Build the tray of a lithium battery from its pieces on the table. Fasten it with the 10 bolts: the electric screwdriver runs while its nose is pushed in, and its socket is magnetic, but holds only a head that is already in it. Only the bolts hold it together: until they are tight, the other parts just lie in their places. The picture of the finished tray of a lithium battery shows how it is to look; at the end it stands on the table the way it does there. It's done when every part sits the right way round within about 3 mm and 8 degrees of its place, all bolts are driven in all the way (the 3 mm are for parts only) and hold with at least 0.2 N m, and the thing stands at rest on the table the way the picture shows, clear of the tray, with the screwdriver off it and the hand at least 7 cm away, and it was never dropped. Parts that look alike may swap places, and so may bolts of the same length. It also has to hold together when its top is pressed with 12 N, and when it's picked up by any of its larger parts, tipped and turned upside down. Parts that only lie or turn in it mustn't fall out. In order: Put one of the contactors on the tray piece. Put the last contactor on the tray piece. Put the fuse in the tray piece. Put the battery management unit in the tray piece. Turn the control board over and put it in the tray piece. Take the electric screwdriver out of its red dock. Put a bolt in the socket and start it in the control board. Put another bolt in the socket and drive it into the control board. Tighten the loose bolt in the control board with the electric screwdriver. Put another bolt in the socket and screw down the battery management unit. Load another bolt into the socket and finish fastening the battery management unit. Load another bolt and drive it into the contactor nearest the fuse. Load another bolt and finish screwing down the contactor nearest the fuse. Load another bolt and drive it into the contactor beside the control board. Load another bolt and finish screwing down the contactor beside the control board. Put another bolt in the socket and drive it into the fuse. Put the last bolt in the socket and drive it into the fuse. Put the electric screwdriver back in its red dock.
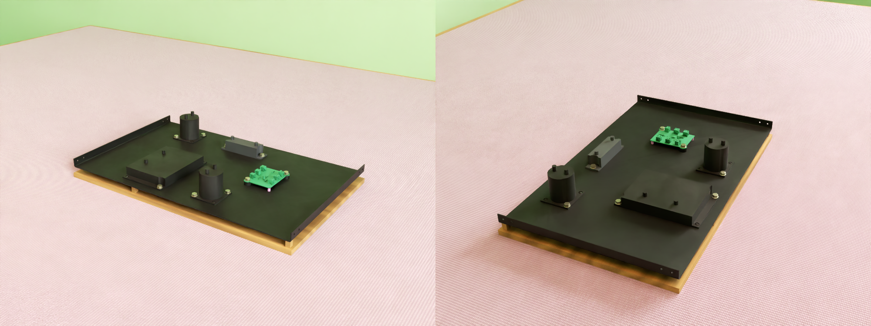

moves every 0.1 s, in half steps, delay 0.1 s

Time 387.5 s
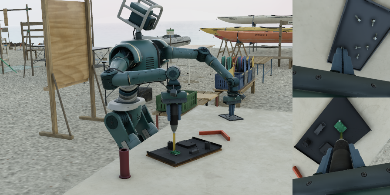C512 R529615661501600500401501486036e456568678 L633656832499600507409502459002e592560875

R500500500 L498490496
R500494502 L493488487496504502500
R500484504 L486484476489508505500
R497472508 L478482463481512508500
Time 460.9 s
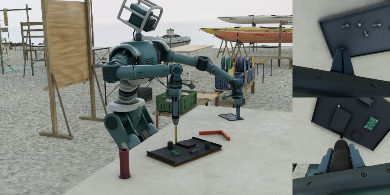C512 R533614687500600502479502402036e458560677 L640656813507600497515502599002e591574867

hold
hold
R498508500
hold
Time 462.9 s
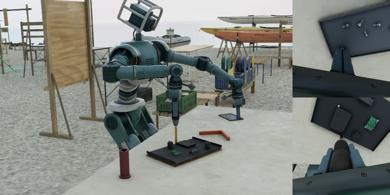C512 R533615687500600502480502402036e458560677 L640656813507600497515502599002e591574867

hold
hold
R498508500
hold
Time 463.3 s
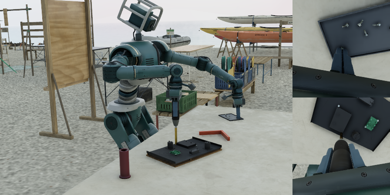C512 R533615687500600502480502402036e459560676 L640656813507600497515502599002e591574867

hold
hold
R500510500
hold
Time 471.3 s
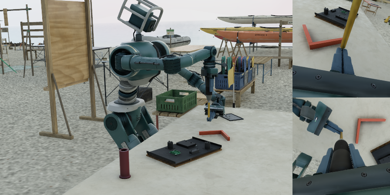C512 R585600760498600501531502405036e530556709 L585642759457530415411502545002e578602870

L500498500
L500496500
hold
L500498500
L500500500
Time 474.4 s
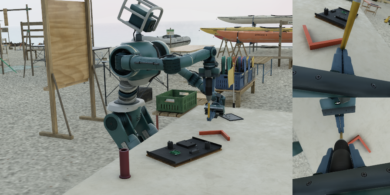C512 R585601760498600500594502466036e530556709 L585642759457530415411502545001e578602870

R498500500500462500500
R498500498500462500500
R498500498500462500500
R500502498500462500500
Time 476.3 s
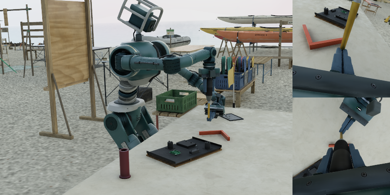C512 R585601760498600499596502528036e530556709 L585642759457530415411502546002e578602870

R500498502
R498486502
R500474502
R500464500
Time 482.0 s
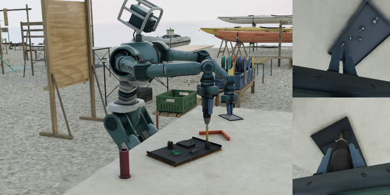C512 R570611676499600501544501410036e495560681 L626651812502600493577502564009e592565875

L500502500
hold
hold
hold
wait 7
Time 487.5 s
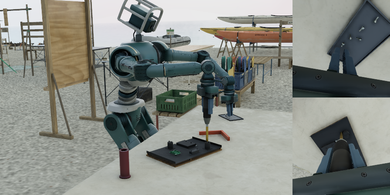C512 R570611676499600501544501410036e495560681 L626651812502600493577502564009e592565875

hold
hold
hold
hold
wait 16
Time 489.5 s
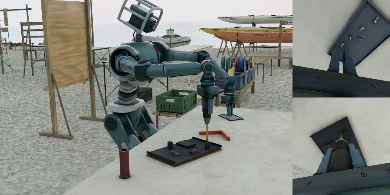C512 R570611676499600501544501410036e495560681 L626651812502600493577502564009e592565875

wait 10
L500504500
L500508500
L500510500e501498492
L500508500
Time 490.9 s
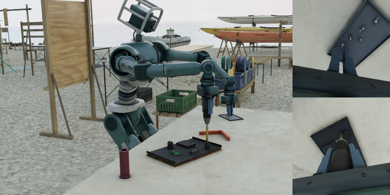C512 R570611676499600501544501410036e495560681 L626652812502600493577502564009e592565874

L500508500
L500512502
L500510502
L500508500
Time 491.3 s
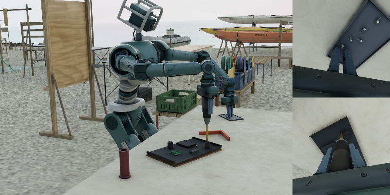C512 R570611676499600501544501410036e495559681 L626654812502600493577502564009e592566874

L500508500
L500508500
hold
L500504500
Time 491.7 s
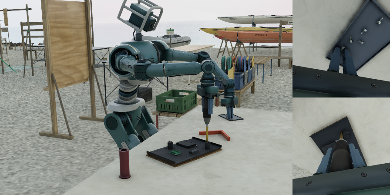C512 R570611676499600501544501410036e495559681 L626656812502600493577502564009e592567873

L500502500500500500491
hold
hold
hold
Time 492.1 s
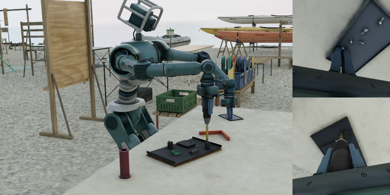C512 R570611676499600501544501410036e495559681 L626656812502600493577502564003e592567873

hold
hold
hold
hold
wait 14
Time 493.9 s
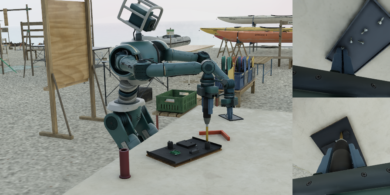C512 R570611676499600501544501410036e495559681 L626656812502600493577502564002e592567873

hold
hold
hold
hold
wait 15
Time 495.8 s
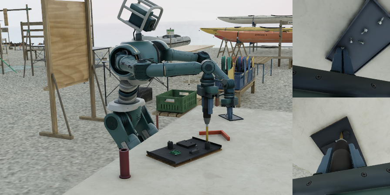C512 R570611676499600501544501410036e495559681 L626656812502600493577502564002e592567873

R500498498
R500500496
R500502496
R500502498
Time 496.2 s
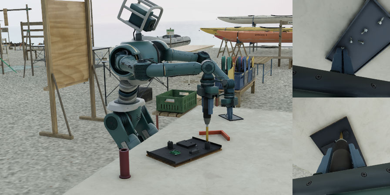C512 R570611675499600501544501410036e495559681 L626656812502600493577502564002e592567873

R500502498
R500502500
R500502500
R500502500
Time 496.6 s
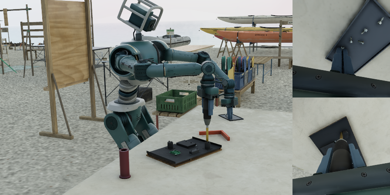C512 R570612675499600501544501410036e495559681 L626656812502600493577502564002e592567873

R500502500
R500504502
hold
hold
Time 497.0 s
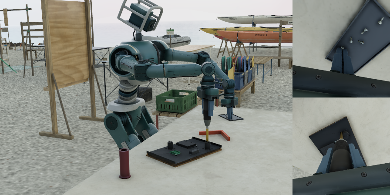C512 R570613675499600501544501410036e495560681 L626656812502600493577502564002e592567873

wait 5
R500498500
R500504500
R500508500
R500510500
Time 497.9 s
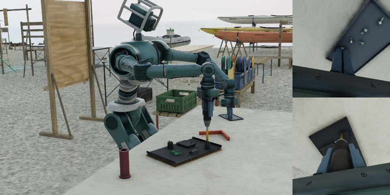C512 R570614675499600501544501410036e495560681 L626656812502600493577502564002e592567873

R500512500
hold
R500510500
hold
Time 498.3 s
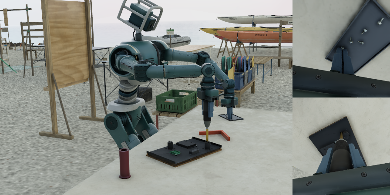C512 R570614675499600501544501410036e495560681 L626656812502600493577502564002e592567873

hold
R500510500
hold
R500510500
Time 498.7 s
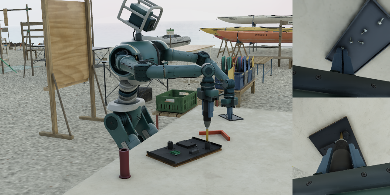C512 R570615675498600501544501410036e495561681 L626656812502600493577502564002e592567873

hold
R500510500
hold
R500512500
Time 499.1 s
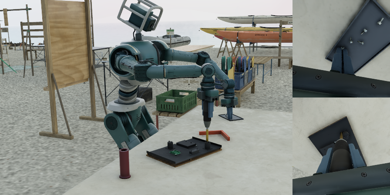C512 R570615675498600501544501410036e495561681 L626656812502600493577502564002e592567873

hold
hold
hold
hold
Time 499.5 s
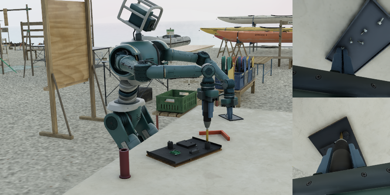C512 R570615675498600501544501410036e495561681 L626656812502600493577502564002e592567873

hold
hold
R500512500
hold
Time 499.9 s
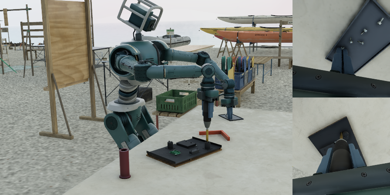C512 R570615675498600501544501410036e495561681 L626656812502600493577502564002e592567873

hold
hold
hold
hold
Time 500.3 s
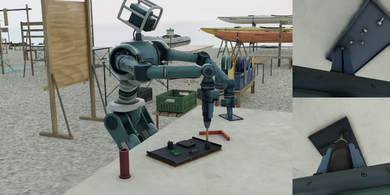C512 R570615675498600501544501410036e495561681 L626656812502600493577502564002e592567873

hold
hold
R500512500
hold
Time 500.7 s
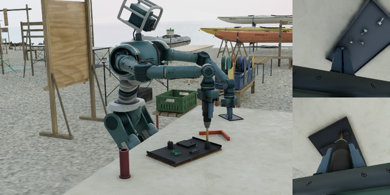C512 R570615675498600501544501410036e495561681 L626656812502600493577502564002e592567873

hold
hold
hold
hold
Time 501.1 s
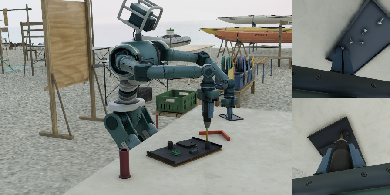C512 R570615675498600501544501410036e495561681 L626656812502600493577502564002e592567873

hold
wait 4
Re500542504
hold
hold
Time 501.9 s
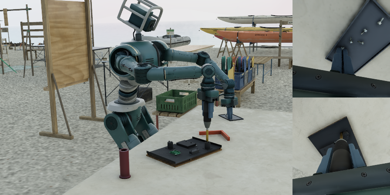C512 R570616675498600500544501410036e495563682 L626656812502600493577502564002e592567873

hold
hold
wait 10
L500498500
R500506500 L500494498
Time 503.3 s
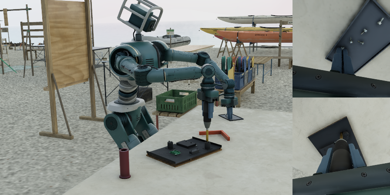C512 R570616675498600501544501410036e495566682 L626656812502600493577502564002e592567873

R500498500 L496488496498496502500
R500488502 L493484489496490504500
R501478508 L486484480491482509500
R502466516502498500500 L479484472484472514500
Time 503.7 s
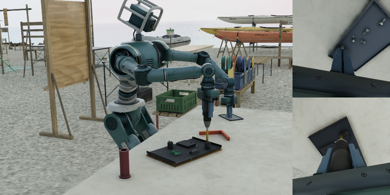C512 R570615675498600500544501410036e495565682 L625654810501600491574505567002e592566874

R504454533500494498500 L468484462480460520500
R507460549500492500500 L461486453475452525500
R513464568500488500500 L456490443472446533500
R515468582500486500500 L452494438472440539500
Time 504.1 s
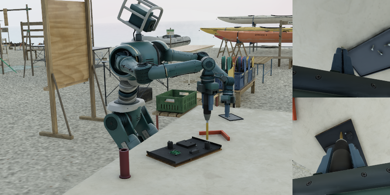C512 R571607683499600501548501412036e496563682 L618650801491596475549527583002e591567876

R518474596500484500500 L451496436473438545500e496524504
R519480603500482500500 L449494436474440550500
R518482609502480500500 L448494438478444554500
R518482609502480500500 L450492438480446556500
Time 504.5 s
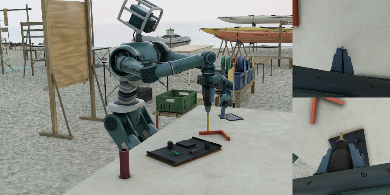C512 R575602703499600500558501419036e502563685 L608649788477584450497550586002e590573877

R516482608500480500500e547488529 L450492438481450560500
R519484607500480500500e549472531 L451492436483454563500
R518482609500482500500 L450492438487456567500
R518482609500482500500 L450492438488460569500
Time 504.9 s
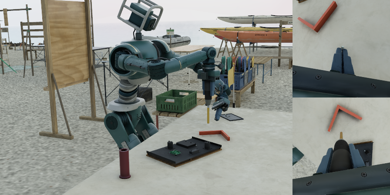C512 R579599726498600500569501428036e512560690 L597647775465563431446547570002e588580874

R521480607500482500500e557484548 L456490445491468565500
R521482603500482500500 L461490452492474559500
R518490591502484500500 L468492460492480551500
R514498578502484500500 L475492469495484542500
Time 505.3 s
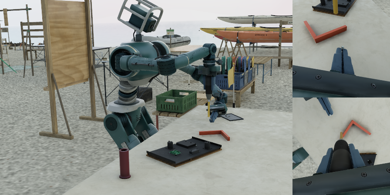C512 R583595748498600500578502438036e524556701 L589646764458540419416517552002e585591871

R510508559500488500500 L480498478497490528500
R507514545500492500500 L488498485498494518500
R505516527
R503518512500498498500
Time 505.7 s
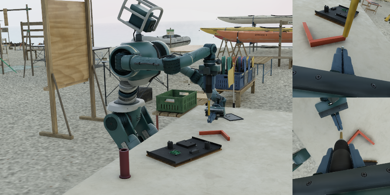C512 R585598759498600500583502444036e530557709 L585645759457530415411502546002e582596868

R500514504
R498510500 L500500500500500500500
hold
hold
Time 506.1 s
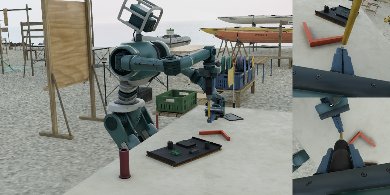C512 R585601760499600500583501444036e530558709 L585645759457530415411501546002e582597868

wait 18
L500498502
L500496502
L500492500
L500490500
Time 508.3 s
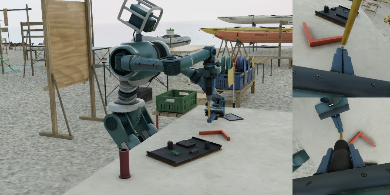C512 R585601760499600500583501444036e530558709 L585645759457530415411501546002e582596868

L500492500
L500494500
L498496500
hold
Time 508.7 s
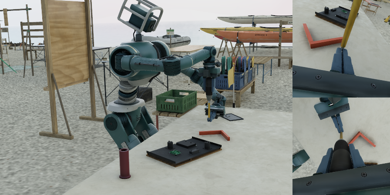C512 R585601760499600500583501444036e530558709 L585643759457530415411501546002e582596869

L500498500
L500496500
hold
L500498500
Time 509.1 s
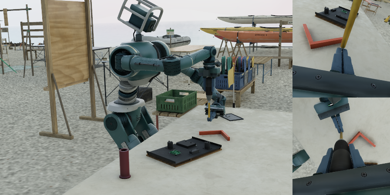C512 R585601760499600500583501444036e530558709 L585643759457530415411501546002e583595869

L500500500
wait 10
R500498500500502500500
R500498500500516500500
R502500502500530500500
R502500502500538500500
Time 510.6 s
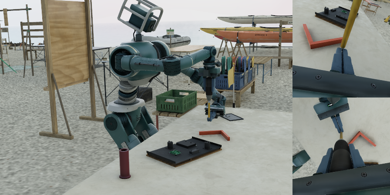C512 R585601760498600500581501441036e530558709 L585643759457530415411501546002e583595869

R500500502500538500500
R498500500500538500500
R498500500500538500500
R498500498500538500500
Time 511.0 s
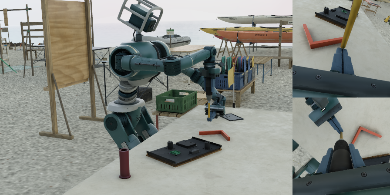C512 R586601760498600501562501421036e531559709 L585643759457530415411501546002e583595869

R500500498500538500500
R500500498500538500500
R502500500500538500500
R502500500500538500500
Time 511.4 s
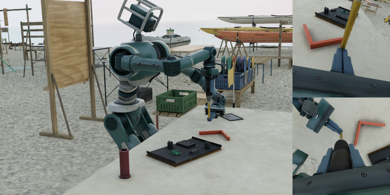C512 R586601760499600501537502407036e530559709 L585643759457530415411501546001e583595869

R502500502500538500500
R500500502500538500500
R498500502500538500500 L498498500
R498500502500538500500
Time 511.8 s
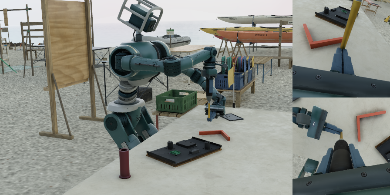C512 R586601760499600501510502401036e531559710 L585643759457530415411501546002e583595869

R498500502500538500500
R498500500500538500500
R498500498500538498500
R500500498500538500500
